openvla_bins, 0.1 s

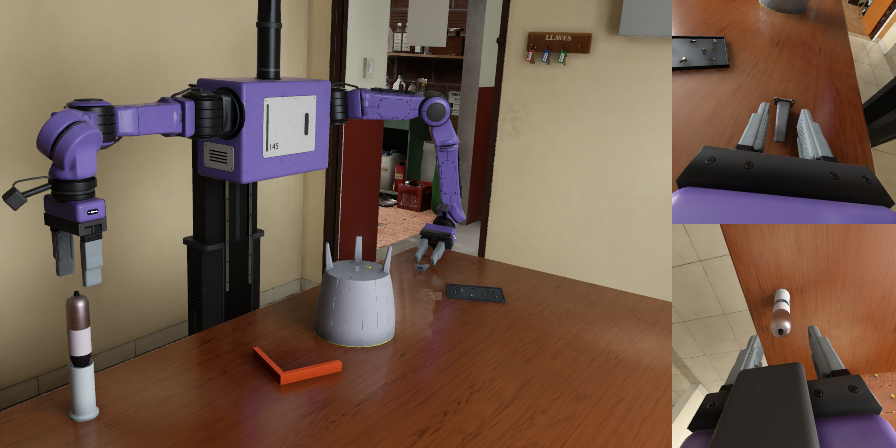R -409 77 1075, -4 96 26, 80 19 -57, 62. L 261 98 1965, -46 63 -62, -87 -16 47, 38. Base. Camera 619, 4 -97 -26

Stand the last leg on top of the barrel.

128 128 128 128 128 128 168 128 128 128 128 128 128 104 128 128 128
